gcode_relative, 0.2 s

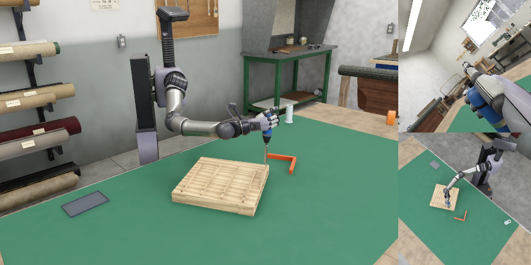R 408 -644 271, 84 53 14, 53 -85 7, 0, tips 57 79 66, 18 39 76, 4 36 74, -10 35 72. Base. Camera -26 -1727 654, 12 92 -37, 99 -14 -4

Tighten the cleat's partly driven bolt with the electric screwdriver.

G91 G1 X2.2 Y5.6 Z0.3 A0.2 B0.1 C1.4 S0.0
